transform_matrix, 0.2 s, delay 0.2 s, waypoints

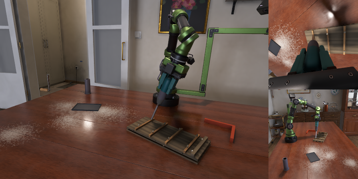R 359 36 190, -11 -32 -94, 36 87 -33, 34. Camera 1030 119 371, -91 -30 -27, -32 95 3
matrix: -0.926 0.362 -0.108 0.359 0.377 0.871 -0.316 0.036 -0.020 -0.333 -0.943 0.190; gripper: 0.034

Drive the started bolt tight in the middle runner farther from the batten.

matrix: -0.926 0.362 -0.106 0.362 0.376 0.871 -0.315 0.042 -0.022 -0.332 -0.943 0.196; gripper: 0.024
